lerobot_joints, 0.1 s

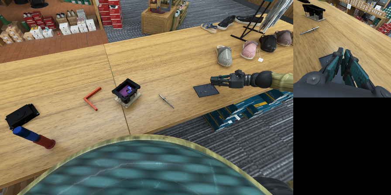R joints 140 71 11 109 1 -33 -106, 677 -388 99, 38 78 -49, 90 -44 0, 6. Torso joints 574. Base. Camera 123 3 653, 59 3 -81, 6 -100 0
{"j1.pos": 140.0, "j2.pos": 71.4, "j3.pos": 11.1, "j4.pos": 109.0, "j5.pos": 1.3, "j6.pos": -32.5, "j7.pos": -106.4, "grip.pos": 6, "t1.pos": 573.8, "forward.pos": 0.0, "left.pos": 0.0, "turn_left.pos": 0.0}

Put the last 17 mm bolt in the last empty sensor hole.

{"j1.pos": 139.6, "j2.pos": 70.6, "j3.pos": 11.5, "j4.pos": 108.7, "j5.pos": 1.3, "j6.pos": -33.2, "j7.pos": -106.4, "grip.pos": 6, "t1.pos": 573.8, "forward.pos": 0.0, "left.pos": 0.0, "turn_left.pos": 0.0}
